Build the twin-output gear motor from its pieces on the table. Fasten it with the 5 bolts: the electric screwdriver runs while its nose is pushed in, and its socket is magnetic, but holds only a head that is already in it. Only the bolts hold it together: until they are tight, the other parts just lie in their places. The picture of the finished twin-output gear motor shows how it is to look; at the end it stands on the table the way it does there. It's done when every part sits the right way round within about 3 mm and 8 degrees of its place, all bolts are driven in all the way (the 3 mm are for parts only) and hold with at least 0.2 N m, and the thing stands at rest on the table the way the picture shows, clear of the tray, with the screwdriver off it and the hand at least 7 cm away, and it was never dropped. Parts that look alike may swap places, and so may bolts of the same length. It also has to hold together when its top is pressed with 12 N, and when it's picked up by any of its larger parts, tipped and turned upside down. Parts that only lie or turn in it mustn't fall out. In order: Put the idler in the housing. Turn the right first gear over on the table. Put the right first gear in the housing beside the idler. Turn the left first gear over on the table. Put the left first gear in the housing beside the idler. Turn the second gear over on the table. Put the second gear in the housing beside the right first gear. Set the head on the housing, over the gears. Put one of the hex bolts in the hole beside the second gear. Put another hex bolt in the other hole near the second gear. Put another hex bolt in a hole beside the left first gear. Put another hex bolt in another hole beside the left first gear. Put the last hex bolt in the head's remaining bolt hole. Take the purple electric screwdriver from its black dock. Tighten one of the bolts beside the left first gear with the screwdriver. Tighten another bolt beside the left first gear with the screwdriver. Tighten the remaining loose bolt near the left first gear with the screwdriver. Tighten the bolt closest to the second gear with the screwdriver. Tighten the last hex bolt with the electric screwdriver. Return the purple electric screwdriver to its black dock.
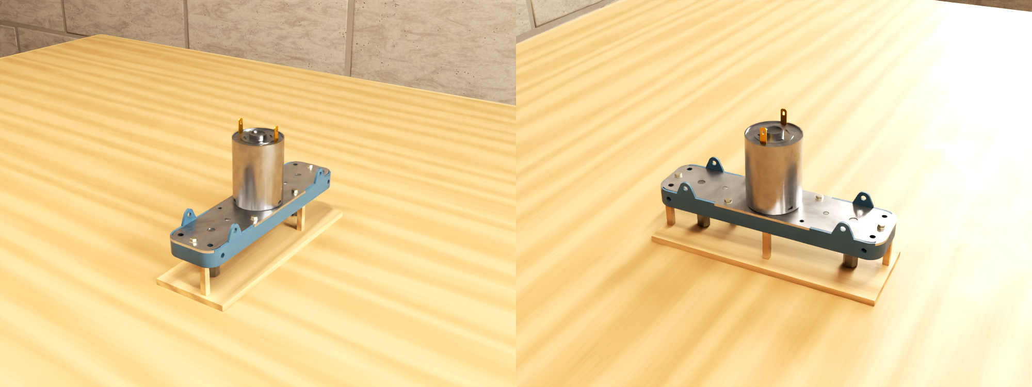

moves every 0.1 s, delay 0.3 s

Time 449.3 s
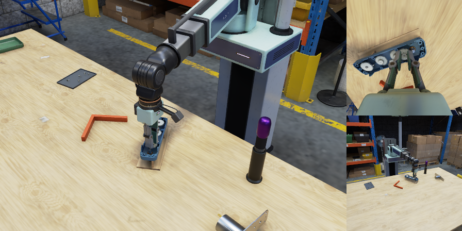C536 R485668453500600496453497412015e497607476

hold
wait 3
R500499500
R500499500500497500500
R500499500500490500500
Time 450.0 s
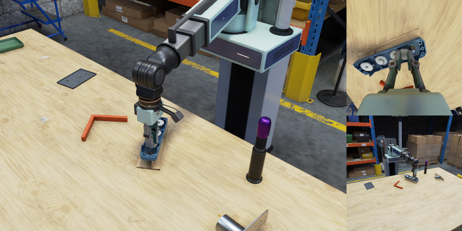C536 R485668453500600496453497412015e497607476

R500500500501483500500
R500500500501479500500
R500500500501478500500
R500500500501478501500
